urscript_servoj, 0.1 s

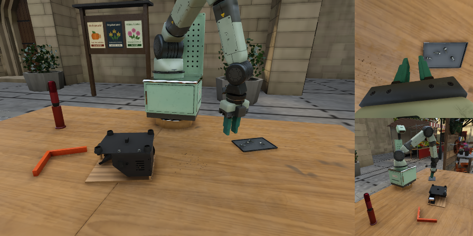R joints -39 49 15 119 -17 22 29, 227 277 74, -14 -4 -99, -58 81 5, 26. Camera 934 229 353, -92 -21 -32, -22 97 0
servoj([-0.6753, 0.8472, 0.2533, 2.0717, -0.2939, 0.3784, 0.5107])
rq_move(184)

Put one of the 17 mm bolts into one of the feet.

servoj([-0.7394, 0.9012, 0.2998, 2.0110, -0.3807, 0.4279, 0.5039])
